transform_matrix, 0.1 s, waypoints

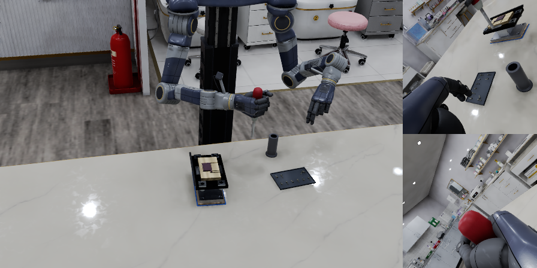R 505 50 319, -10 99 8, 99 10 8, 0, tips 35 61 104, 20 35 71, 5 36 68, -9 32 63, -21 31 61. L 422 271 162, 13 -11 -98, -75 64 -17, 88, tips 15 5 125, 23 -98 125, 6 -98 125, -10 -40 66, -21 -39 59. Base. Camera 1865 -502 1149, -80 17 -57, 20 98 2
right matrix: -0.071 0.992 -0.103 0.505 -0.092 0.096 0.991 0.050 0.993 0.080 0.085 0.319; gripper: 0.000; thumb: 0.035 0.061 0.104; index: 0.020 0.035 0.071; middle: 0.005 0.036 0.068; ring: -0.009 0.032 0.063; little: -0.021 0.031 0.061
left matrix: -0.648 -0.750 0.132 0.422 -0.762 0.638 -0.113 0.271 0.001 -0.173 -0.985 0.162; gripper: 0.088; thumb: 0.015 0.005 0.125; index: 0.023 -0.098 0.125; middle: 0.006 -0.098 0.125; ring: -0.010 -0.040 0.066; little: -0.021 -0.039 0.059
base: 0.000 0.000 0.000

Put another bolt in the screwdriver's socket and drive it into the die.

right matrix: -0.072 0.992 -0.102 0.503 -0.085 0.096 0.992 0.050 0.994 0.080 0.078 0.319; thumb: 0.035 0.063 0.103; index: 0.020 0.046 0.058; middle: 0.006 0.046 0.058; ring: -0.010 0.044 0.055; little: -0.021 0.040 0.046
left matrix: -0.641 -0.757 0.124 0.423 -0.767 0.631 -0.116 0.270 0.009 -0.170 -0.985 0.162; index: 0.023 -0.099 0.125; ring: -0.010 -0.040 0.065; little: -0.021 -0.040 0.059
base: 0.031 -0.047 0.000
